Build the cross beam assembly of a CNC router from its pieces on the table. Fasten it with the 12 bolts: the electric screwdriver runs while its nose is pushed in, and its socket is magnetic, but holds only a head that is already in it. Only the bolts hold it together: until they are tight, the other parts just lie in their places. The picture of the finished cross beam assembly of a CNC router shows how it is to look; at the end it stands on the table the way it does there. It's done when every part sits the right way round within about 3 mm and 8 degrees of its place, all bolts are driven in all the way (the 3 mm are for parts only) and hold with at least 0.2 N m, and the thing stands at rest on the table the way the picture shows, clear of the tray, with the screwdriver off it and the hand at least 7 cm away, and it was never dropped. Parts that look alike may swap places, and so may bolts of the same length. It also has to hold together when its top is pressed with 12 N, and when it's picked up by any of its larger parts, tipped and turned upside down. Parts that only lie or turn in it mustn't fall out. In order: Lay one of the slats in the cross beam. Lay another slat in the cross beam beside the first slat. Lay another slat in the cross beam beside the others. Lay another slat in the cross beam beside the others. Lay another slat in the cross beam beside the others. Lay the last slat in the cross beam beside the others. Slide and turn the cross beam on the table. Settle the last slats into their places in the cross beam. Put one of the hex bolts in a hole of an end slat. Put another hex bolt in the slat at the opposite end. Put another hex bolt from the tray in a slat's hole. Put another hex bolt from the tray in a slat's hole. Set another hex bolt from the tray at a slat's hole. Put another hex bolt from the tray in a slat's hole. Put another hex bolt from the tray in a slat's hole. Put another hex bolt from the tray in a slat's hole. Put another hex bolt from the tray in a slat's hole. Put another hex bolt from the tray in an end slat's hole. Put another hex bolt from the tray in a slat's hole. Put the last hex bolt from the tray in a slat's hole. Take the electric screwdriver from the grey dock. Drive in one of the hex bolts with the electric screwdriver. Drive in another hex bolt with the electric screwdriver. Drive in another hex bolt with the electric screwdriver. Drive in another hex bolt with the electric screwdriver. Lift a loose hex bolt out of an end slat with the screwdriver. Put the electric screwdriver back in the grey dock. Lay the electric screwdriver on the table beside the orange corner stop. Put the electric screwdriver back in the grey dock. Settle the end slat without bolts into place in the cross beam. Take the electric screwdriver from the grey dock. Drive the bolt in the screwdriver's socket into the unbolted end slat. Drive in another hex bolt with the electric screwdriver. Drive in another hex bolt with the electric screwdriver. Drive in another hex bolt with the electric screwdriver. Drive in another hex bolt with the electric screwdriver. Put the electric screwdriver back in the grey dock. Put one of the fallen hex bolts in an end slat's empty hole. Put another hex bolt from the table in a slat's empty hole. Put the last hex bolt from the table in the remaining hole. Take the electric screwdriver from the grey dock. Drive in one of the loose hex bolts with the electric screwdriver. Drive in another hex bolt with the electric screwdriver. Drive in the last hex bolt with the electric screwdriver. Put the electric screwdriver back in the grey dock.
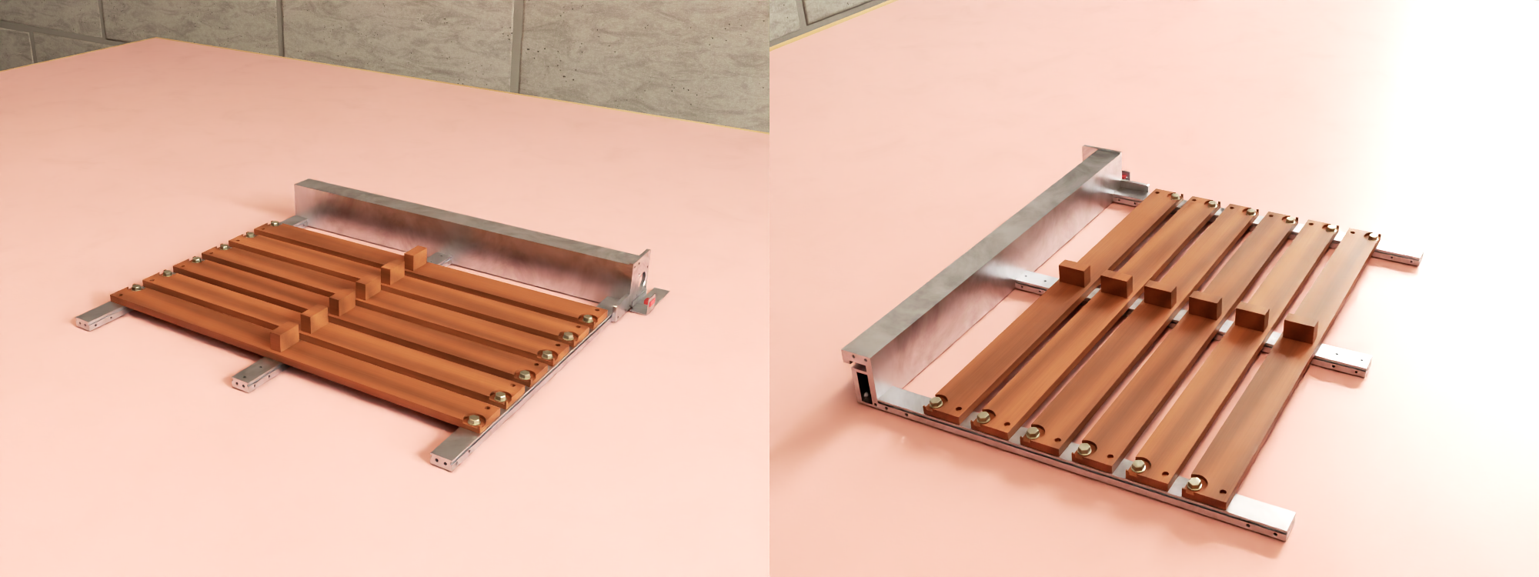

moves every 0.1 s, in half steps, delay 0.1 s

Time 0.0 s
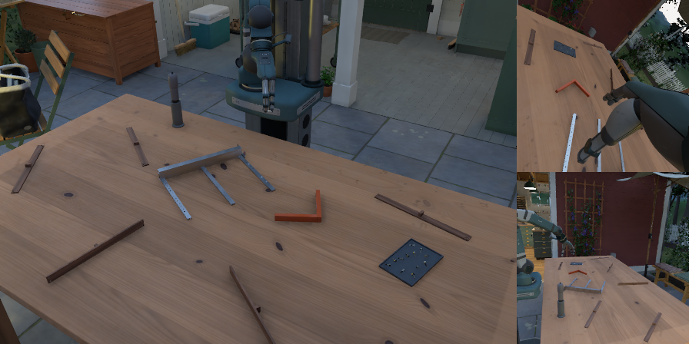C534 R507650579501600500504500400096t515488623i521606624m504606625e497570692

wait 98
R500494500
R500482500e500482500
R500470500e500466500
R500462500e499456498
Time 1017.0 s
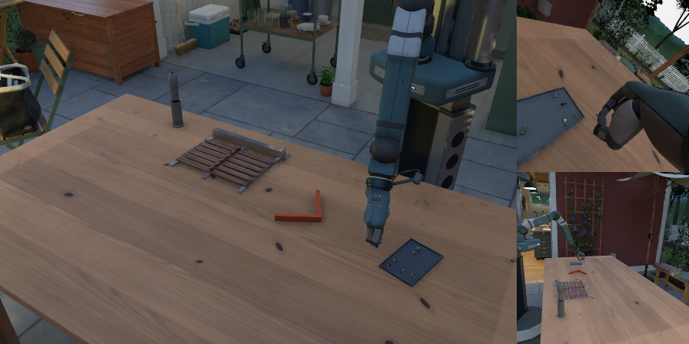C534 R569701475507599492453496412000t518539606i519551608m507545563e592573546

R397500533499522498500
R398500534499522498500
R403500539499522498500
R405500542497522499500
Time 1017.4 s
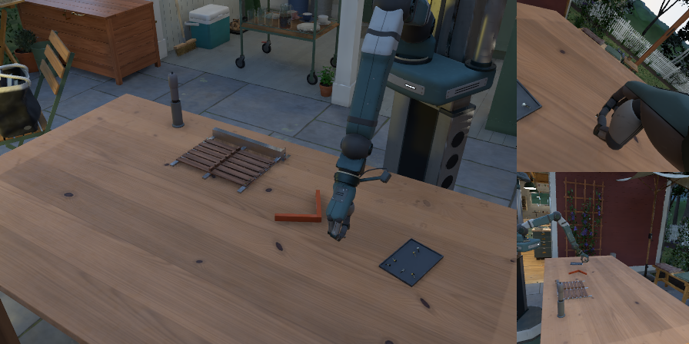C534 R548701482507599490439497421000t518539606i519551608m507545563e581574551

R406500544497522499500
R405500547499522498500
R408498552499522498500
R410498557497522499500
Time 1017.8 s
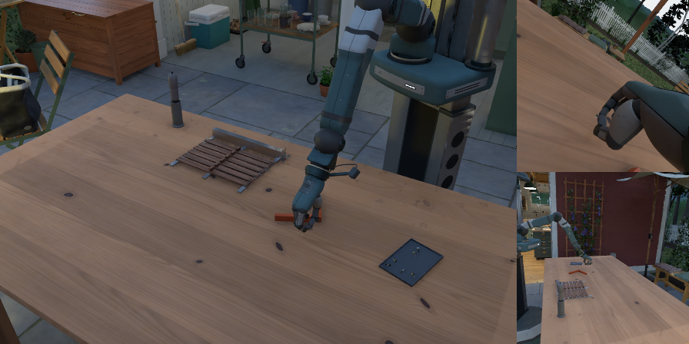C534 R528701490507599488427497432000t517539606i519551608m507545563e572576556

R413500558497522499500
R414500560499522498500
R417500565499522498500
R417500570497522499500
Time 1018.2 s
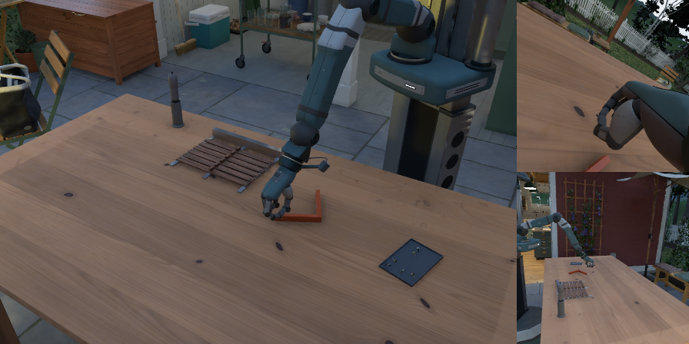C534 R509701502506599485416497445000t517539606i519551608m507545563e563577563

R420500570497520499500
R425502572497520499500
R432502575497520499500
R432500580497520499500
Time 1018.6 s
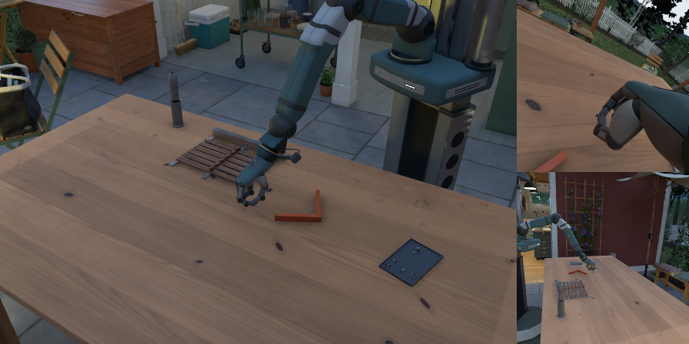C534 R492701517505598482409497460000t517539606i519551608m507545563e555579571

R433500582497522499500
R435500583497522499500
R439500585498520501500
R444500589498520501500
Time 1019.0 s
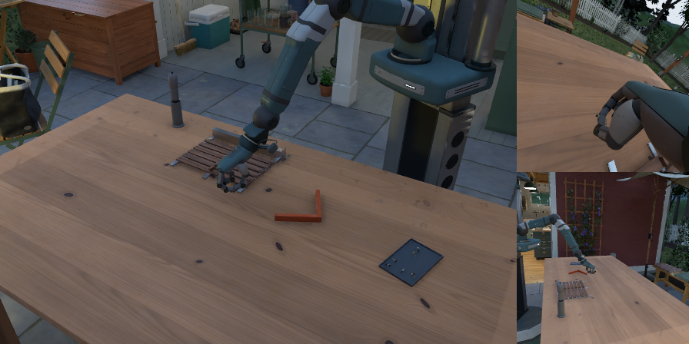C534 R478701534503598480403497475000t517539606i519551608m507545563e549580580

R447500592499520498500
R447502592499520498500
R450502593498520501500
R454500593498520501500
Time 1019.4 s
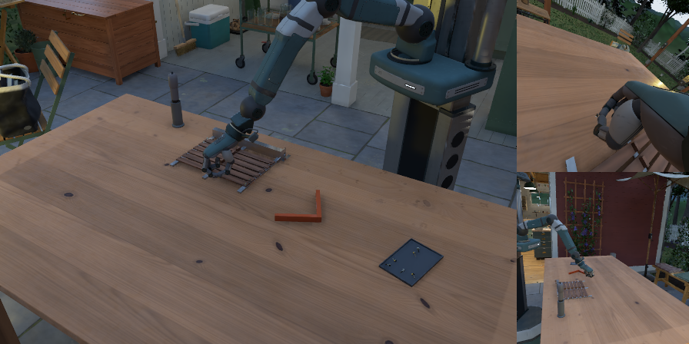C534 R466701553500598478401498490000t517539606i519551608m507545563e544581590

R459498593498518501500
R461498596500518500500
R465498599500520500500
R467498599498520501500
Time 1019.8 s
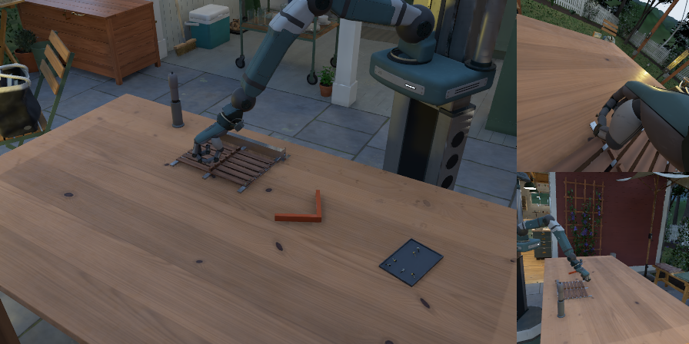C534 R457701572497597477400498504000t517539606i519551608m507545563e541582600

R470500600498518501500
R474502603500518500500
R477502605500518500500
R479500604500516500500
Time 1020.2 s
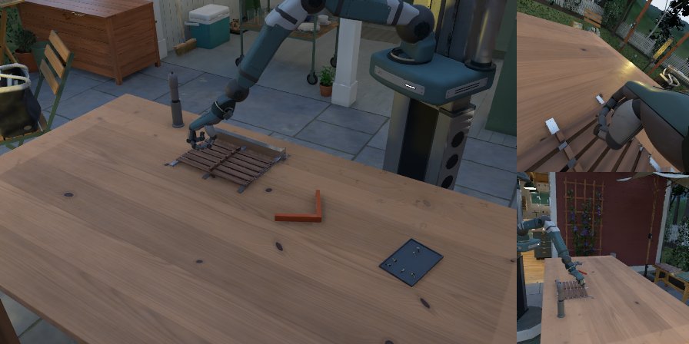C534 R450701594493597477402498519000t517539606i519551608m507545563e538584610

R482500598502516499500
R488502591500514500500
R492510577500512500500
R494520560501510502500
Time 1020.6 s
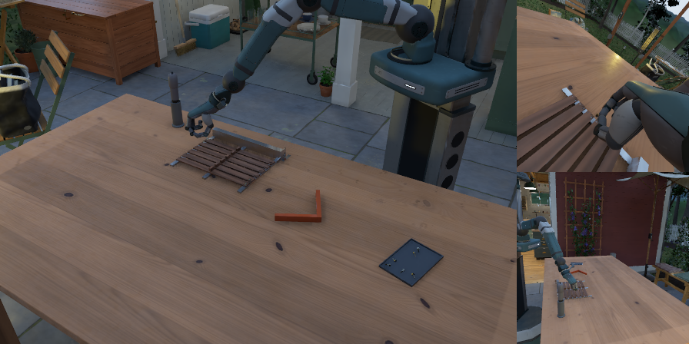C534 R446702614491597478405498531000t517539606i519551608m507545563e537585620

R498530538
R499532519
R499524507
R499508503500500500500
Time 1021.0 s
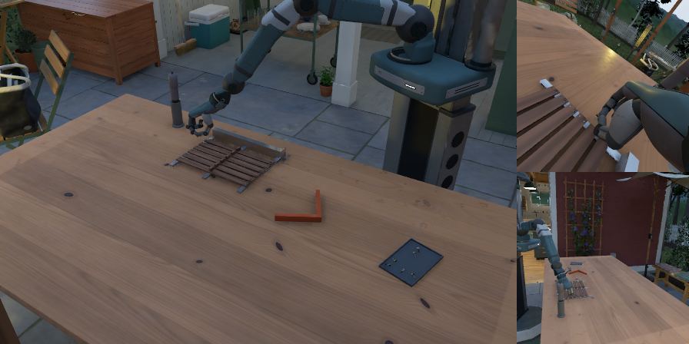C534 R446707623490597479406498535000t517539606i519551608m507545563e536591624

hold
R500500500
hold
hold
